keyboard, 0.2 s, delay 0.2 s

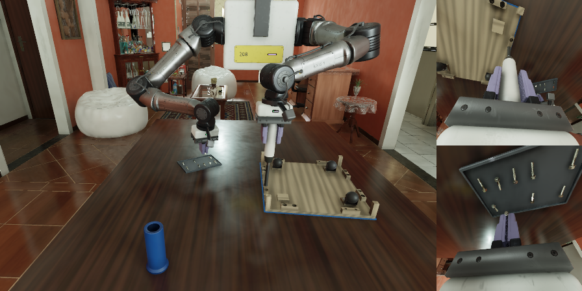R -55 423 967, -9 97 21, -92 0 -40, 2. L 157 281 729, -1 100 -3, -100 -1 1, 30. Base. Camera 466, 0 39 92, 100 -1 0

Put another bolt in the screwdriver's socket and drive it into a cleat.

R> d5 r6 s21 q4 x1 L> f1 x29
